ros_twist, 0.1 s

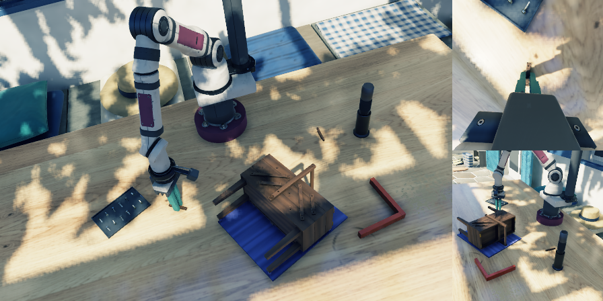R 279 -195 14, 0 0 -100, -84 55 0, 7. Camera 971 -83 947, -67 5 -74, 24 96 -14

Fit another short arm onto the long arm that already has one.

twist: {linear: {x: 0.002, y: 0.005, z: 0.055}, angular: {x: 0.00, y: 0.00, z: 0.00}}
gripper: {position: 0.000}
